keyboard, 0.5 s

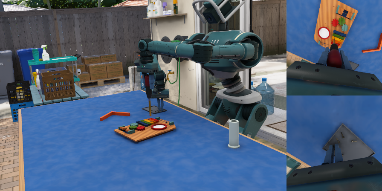R 75 505 1733, 0 100 0, -99 0 14, 6. L 7 298 1450, 0 100 1, -68 -1 73, 34. Base. Camera 520, -2 23 97, 100 7 0

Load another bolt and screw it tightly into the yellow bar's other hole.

R> a6 w3 z15 L> x34
